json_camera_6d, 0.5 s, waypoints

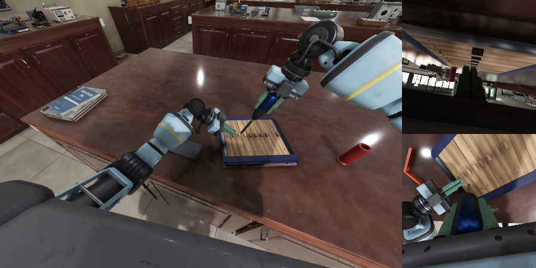R 218 -93 468, -29 60 74, 89 46 -2, 35. L 141 -10 604, 81 44 38, 11 -76 64, 2. Base. Head 12 50. Camera 522, 0 -65 -76
{"right": {"position": [0.218, -0.093, 0.468], "rotation": [0.349, -0.658, 0.667, 0.890, 0.456, -0.016], "gripper": 0.035}, "left": {"position": [0.141, -0.010, 0.604], "rotation": [-0.570, 0.481, 0.666, 0.107, -0.760, 0.641], "gripper": 0.002}, "base": [0.000, 0.000, 0.000], "head": [0.202, 0.866]}

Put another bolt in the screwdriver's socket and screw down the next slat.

{"right": {"position": [0.226, -0.105, 0.487], "rotation": [0.337, -0.642, 0.689, 0.845, 0.529, 0.079], "gripper": 0.025}, "left": {"position": [0.141, -0.010, 0.604], "rotation": [-0.569, 0.482, 0.666, 0.107, -0.760, 0.641], "gripper": 0.003}, "base": [0.000, 0.000, 0.000], "head": [0.201, 0.866]}
